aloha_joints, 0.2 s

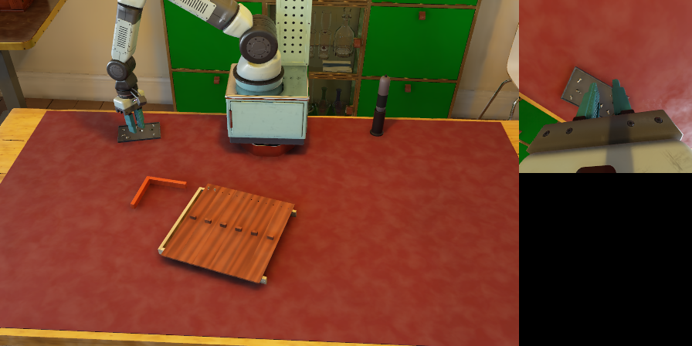R joints 86 49 -1 114 12 22 27, 35 -444 68, 6 8 -100, 81 -58 0, 26. Camera 1525 58 1129, -77 -4 -64, -5 100 -1
[1.496, 0.862, -0.026, 1.984, 0.214, 0.388, 0.474, 0.28]

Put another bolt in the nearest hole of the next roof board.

[1.483, 0.884, -0.105, 1.961, 0.293, 0.337, 0.597, 0.28]
